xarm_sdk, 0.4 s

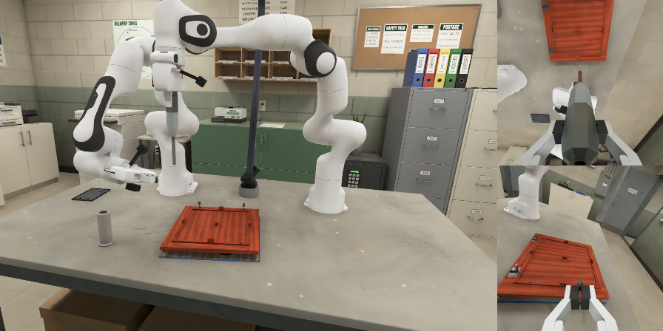R 449 -240 189, -2 99 -16, 95 7 31, 2. L 450 -161 449, 1 0 -100, 98 18 1, 34. Camera 1290 263 494, -95 -20 -25, -21 98 3
right.set_servo_cartesian([448.9, -240.4, 189.3, 117.6, -69.2, 154.8])
right.set_gripper_position(17)
left.set_servo_cartesian([450.5, -160.8, 449.0, 179.7, 0.2, 100.2])
left.set_gripper_position(362)

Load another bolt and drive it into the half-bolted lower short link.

right.set_servo_cartesian([451.6, -177.4, 216.3, 108.7, -88.5, 161.2])
right.set_gripper_position(2)
left.set_servo_cartesian([450.5, -160.8, 450.2, 179.7, 0.2, 100.2])
left.set_gripper_position(0)
